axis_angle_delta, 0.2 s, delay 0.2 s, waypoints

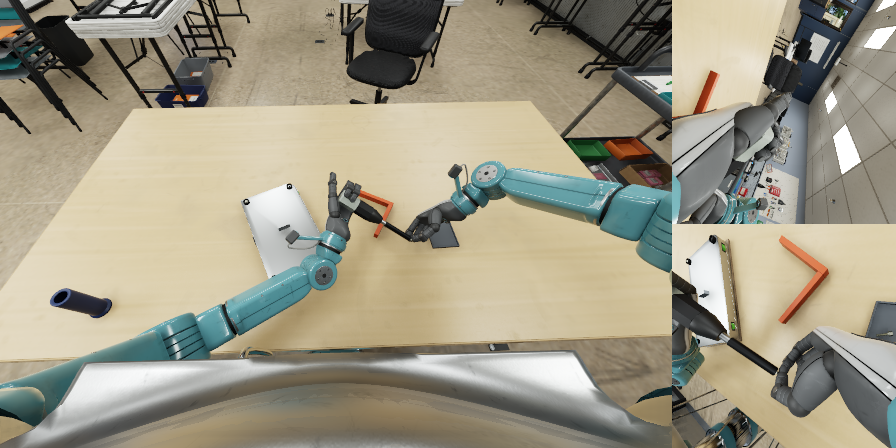R 395 -193 855, -73 64 -24, 48 23 -85, 0, tips 18 38 106, 20 51 108, 7 45 62. L 485 -60 990, 37 -48 79, -86 13 49, 0, tips 66 -94 80, 21 -39 76, 5 -37 73. Base. Head -1 58. Camera 131 -2 1368, 53 -1 -85, -2 -100 0

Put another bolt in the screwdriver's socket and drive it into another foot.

right position: -0.1 0.0 0.0; rotation: 0.29 0.83 0.48 1.6; gripper: 0.0; thumb: 0.1 0.9 -0.5; index: 0.1 -0.9 -0.7; middle: 0.0 0.0 0.0
left position: -0.1 -0.1 0.2; rotation: 0.96 0.26 -0.04 0.5; thumb: -0.2 -0.1 0.0; index: 0.1 -0.2 -0.6; middle: 0.0 -0.3 -0.6
base: 0.0 0.0 0.0
